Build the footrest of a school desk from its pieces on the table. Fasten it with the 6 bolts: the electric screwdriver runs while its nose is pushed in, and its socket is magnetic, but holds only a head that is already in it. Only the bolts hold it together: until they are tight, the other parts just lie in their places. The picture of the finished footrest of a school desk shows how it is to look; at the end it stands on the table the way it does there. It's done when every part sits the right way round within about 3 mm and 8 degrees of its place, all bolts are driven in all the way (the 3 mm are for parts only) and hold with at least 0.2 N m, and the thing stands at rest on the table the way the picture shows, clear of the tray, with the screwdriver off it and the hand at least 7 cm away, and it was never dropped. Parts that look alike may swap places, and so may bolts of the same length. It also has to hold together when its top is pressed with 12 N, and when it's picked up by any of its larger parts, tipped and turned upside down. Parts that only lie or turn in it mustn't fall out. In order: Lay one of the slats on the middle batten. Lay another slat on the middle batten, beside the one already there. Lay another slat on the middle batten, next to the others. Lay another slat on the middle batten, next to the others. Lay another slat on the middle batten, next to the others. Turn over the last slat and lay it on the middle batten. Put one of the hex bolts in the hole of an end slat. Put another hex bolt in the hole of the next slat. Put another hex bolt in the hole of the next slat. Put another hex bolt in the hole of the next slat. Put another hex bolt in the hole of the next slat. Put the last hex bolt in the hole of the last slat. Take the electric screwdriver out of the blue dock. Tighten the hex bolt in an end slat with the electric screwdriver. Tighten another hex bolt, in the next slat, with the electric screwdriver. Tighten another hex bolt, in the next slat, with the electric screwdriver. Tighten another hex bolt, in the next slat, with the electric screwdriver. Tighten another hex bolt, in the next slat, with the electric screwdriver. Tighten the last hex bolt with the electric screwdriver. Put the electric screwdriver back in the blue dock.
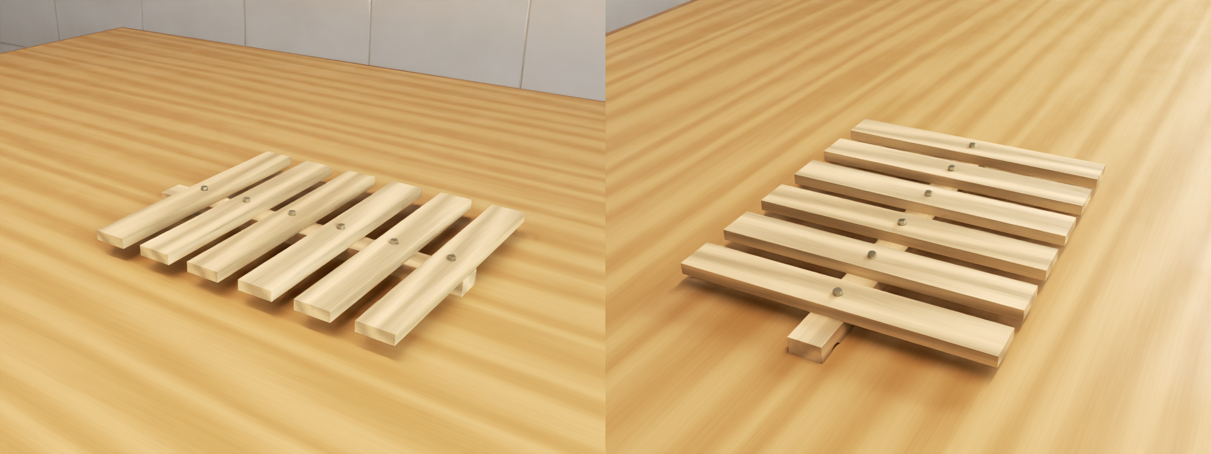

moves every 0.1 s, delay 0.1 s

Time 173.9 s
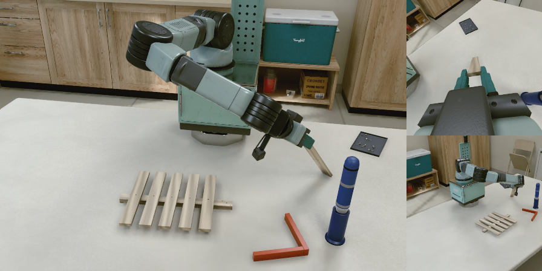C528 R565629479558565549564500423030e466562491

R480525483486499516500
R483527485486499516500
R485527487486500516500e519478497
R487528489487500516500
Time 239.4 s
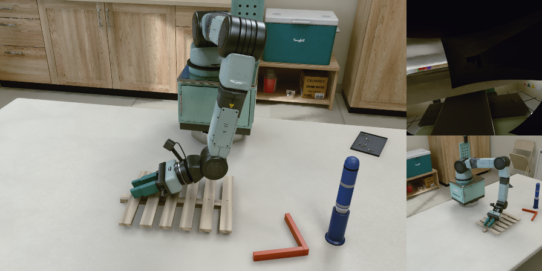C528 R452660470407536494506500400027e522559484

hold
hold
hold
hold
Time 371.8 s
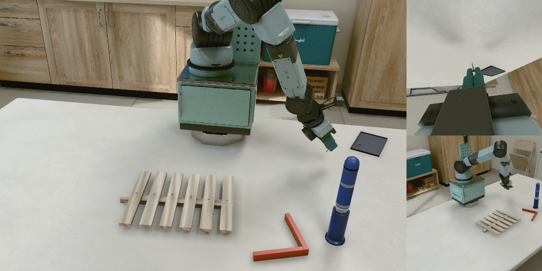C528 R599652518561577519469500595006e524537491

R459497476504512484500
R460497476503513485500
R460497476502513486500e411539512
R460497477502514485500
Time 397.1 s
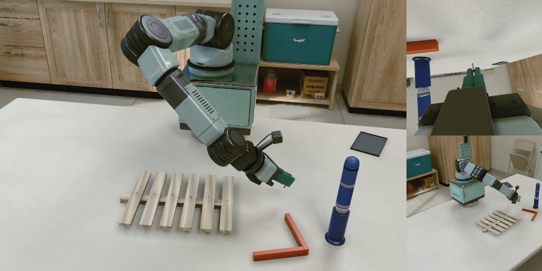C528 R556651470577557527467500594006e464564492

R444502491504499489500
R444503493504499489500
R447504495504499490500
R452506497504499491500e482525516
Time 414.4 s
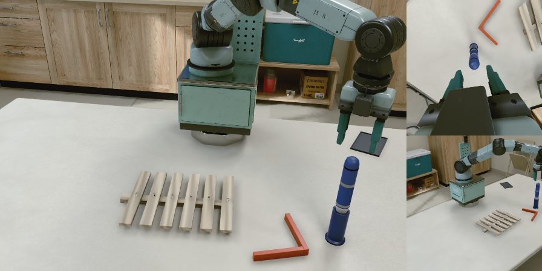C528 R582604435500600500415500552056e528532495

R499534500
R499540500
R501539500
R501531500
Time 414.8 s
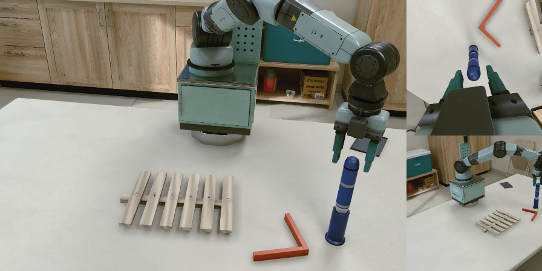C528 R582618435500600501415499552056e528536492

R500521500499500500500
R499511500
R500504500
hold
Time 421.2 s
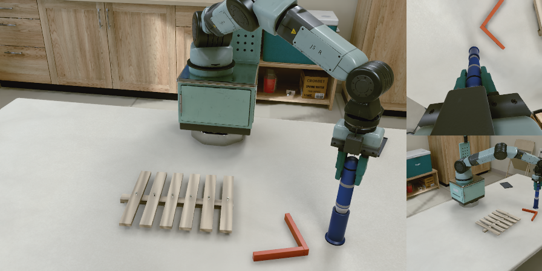C528 R582625435500600499415500552032e528540491

R501467499e497489504
R501456499
R500449499
R499447500
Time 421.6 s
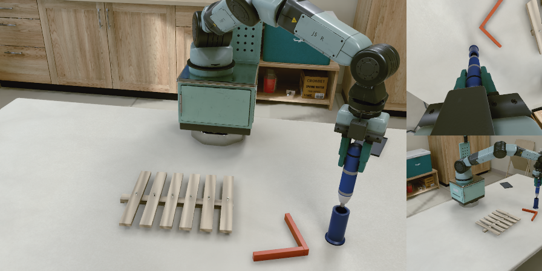C528 R582612435499600500415500552032e527534493

R494452502500501500500
R484462504500502500500
R470474506500504500500
R459485509500505500500e464473511
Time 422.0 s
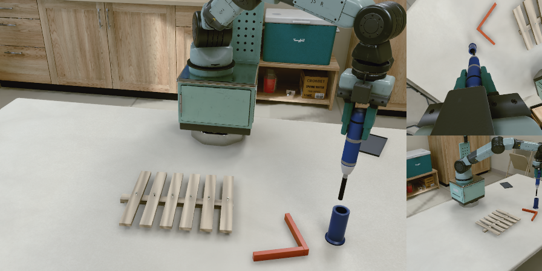C528 R579595436500600500415500553032e525527497

R451494512500507500500
R447499514500507500500
R446503516500507500500
R444504516500507500500
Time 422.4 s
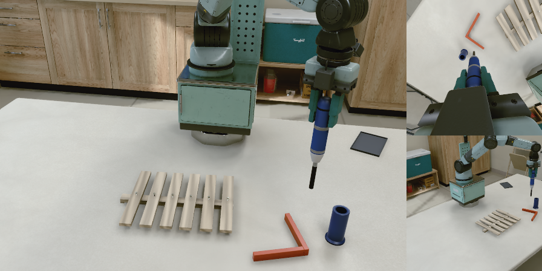C528 R561592440500600500420500560032e510516502

R446503516501507500500e467481521
R446503515501507501500
R445505515500507501500
R444506515500507500500
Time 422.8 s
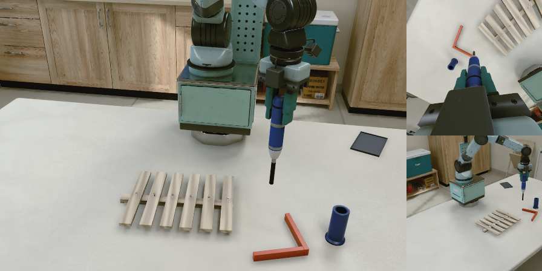C528 R535594448500600500427500569032e494505514

R443506514500508500500e473489520
R443506514500508500500
R445507515500507501500
R445508516501507501500
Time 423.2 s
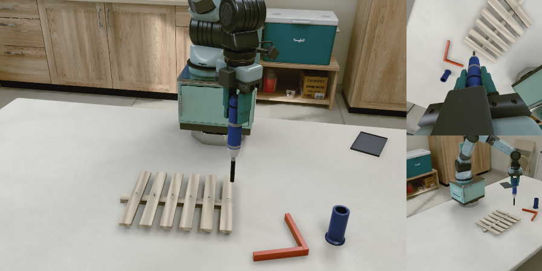C528 R512597454500600499435500576032e484501522

R447509515501507500500
R447509515500507500500
R445511516500507500500e478499515
R445512517500507500500
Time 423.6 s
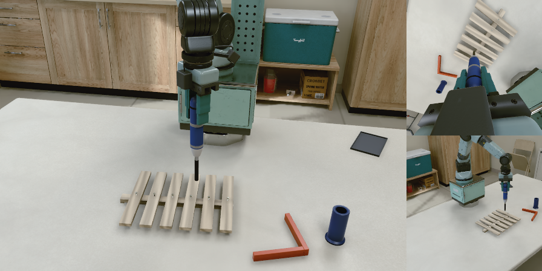C528 R493601459500600500442500581032e479499527

R445513517500507500500
R447513516500507501500
R448515514500507501500
R454515512500506500500e478509505
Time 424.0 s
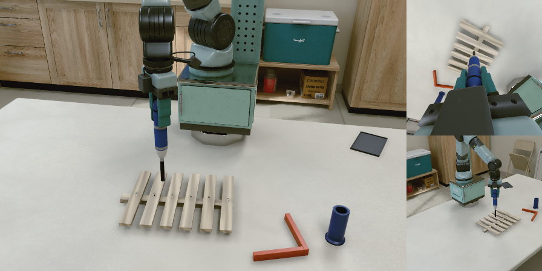C528 R471606466499600500450500587032e470500532

R464515509500505500500
R477515506
R488515503
R496512501500501500500
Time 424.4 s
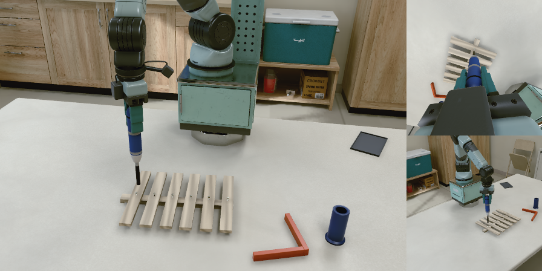C528 R456613470499600500456500590032e463503533

R500509500
R500505500
hold
hold
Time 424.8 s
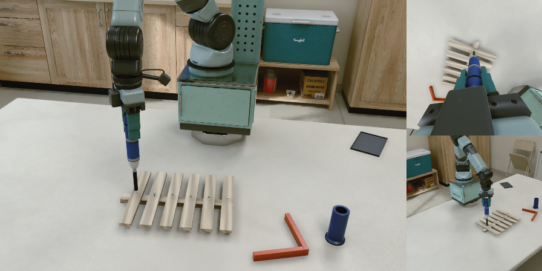C528 R455618470499600500457500590032e462505531

R500499500
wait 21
R500500499
R500502499
R500502499
R500502500
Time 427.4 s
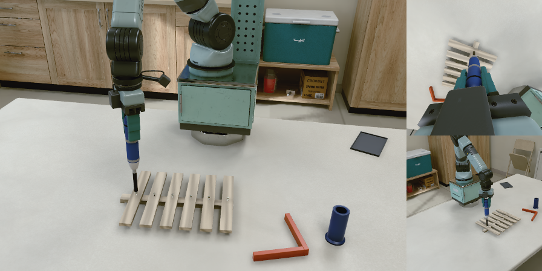C528 R455618470499600500457500590032e461506531

hold
R500501500
hold
hold
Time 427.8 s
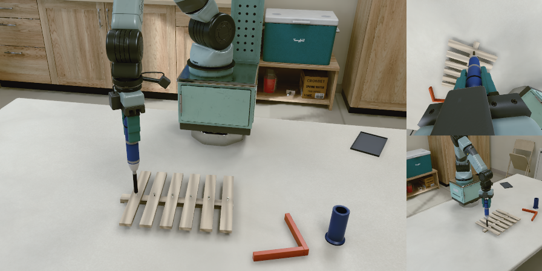C528 R455619470499600500457500590032e461506531

hold
hold
hold
hold
R500500500
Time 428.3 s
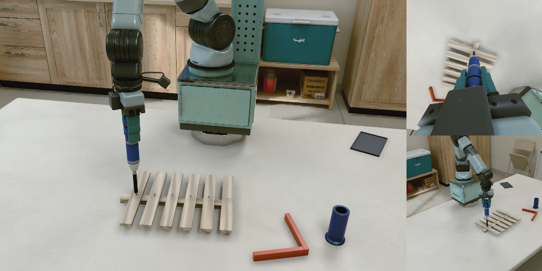C528 R455619470499600500457500590032e461506531

R500502500
R500505500
R500506501
R500506501
R500505501
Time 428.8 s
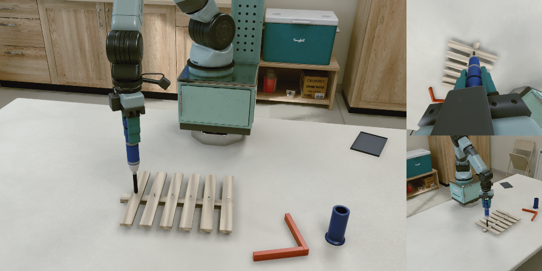C528 R455620470499600500457500590032e461506530

R500505500
R500505501
R500506501
hold
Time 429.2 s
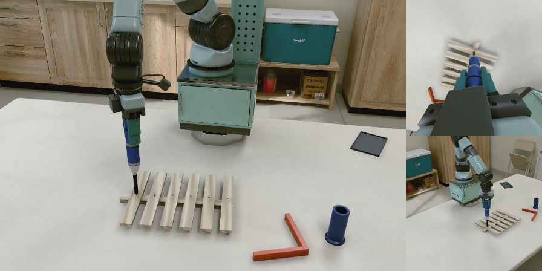C528 R455621470499600500457500590032e461507530

R500507501
hold
hold
hold
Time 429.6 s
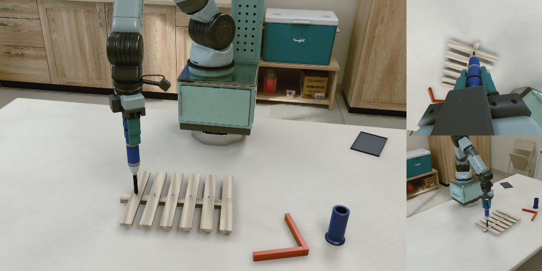C528 R455621470499600500457500590032e461507530

R500507501
hold
hold
R500508502500500500500
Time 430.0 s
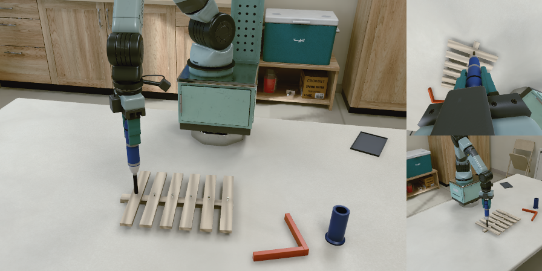C528 R455621470499600500457500590032e461507530

hold
R500507502
R500507501
hold
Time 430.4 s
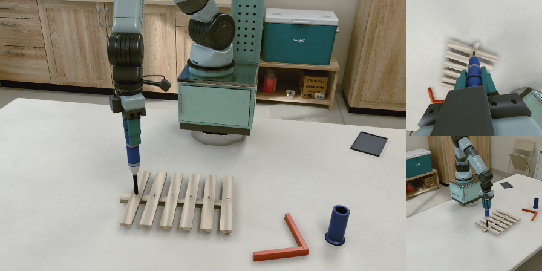C528 R455621470499600500457500590032e461507530

R500507501
hold
hold
R500508502
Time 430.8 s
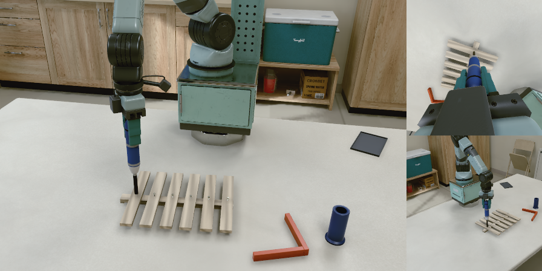C528 R455621470499600500457500590032e461507529

hold
R500507501
R500507501
hold
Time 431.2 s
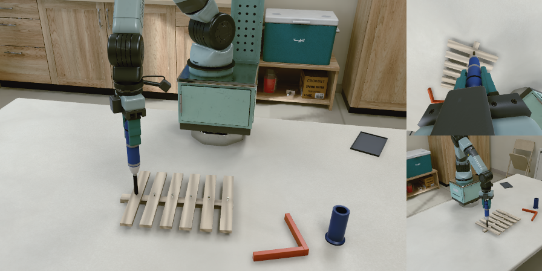C528 R455621470499600500457500590032e461507529

hold
R500507502
hold
R500508501
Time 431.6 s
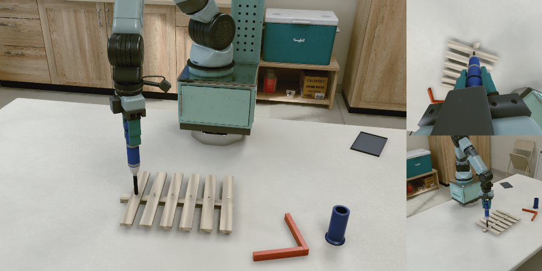C528 R455622470499600500457500590032e461507529

hold
hold
R500507502
hold
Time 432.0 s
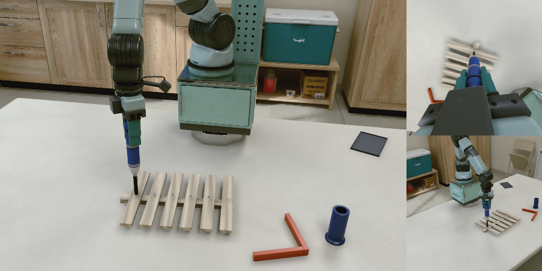C528 R455622470499600500457500590032e461507529

hold
R500507501
R500508501
hold
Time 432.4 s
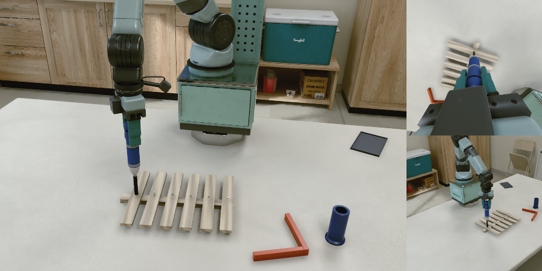C528 R455622470499600500457500590032e461507529

hold
R500507502
hold
hold
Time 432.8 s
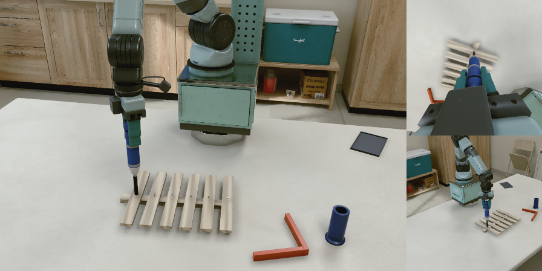C528 R455622470499600500457500590032e461507529

R500507501
R500508501
hold
hold
